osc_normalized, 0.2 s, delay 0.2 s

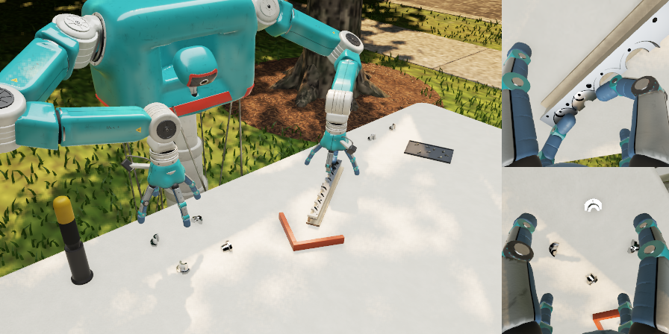R 331 -221 128, 0 0 -100, 0 100 0, 126, tips 0 -73 123, 72 0 123, 0 72 123, -72 0 123. L 341 321 33, 1 0 -100, 49 -87 1, 36, tips 0 24 111, 78 0 121, 0 -25 111, -76 0 121. Base. Camera 1072 -571 734, -67 53 -53, 62 79 0

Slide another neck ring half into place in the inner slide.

[0.000, 0.000, 0.000, 0.000, 0.000, 0.000, -1.00, 0.000, 0.000, 0.000, 0.000, 0.000, 0.000, 0.000, 0.000, 0.000, 0.000, 0.000, 0.000, 0.004, 0.004, 0.045, 0.000, 0.000, 0.000, 0.40, 0.000, 0.000, 0.000, 0.024, 0.000, -0.013, 0.000, 0.000, 0.000, -0.041, 0.000, -0.033, 0.000, 0.000, 0.000]
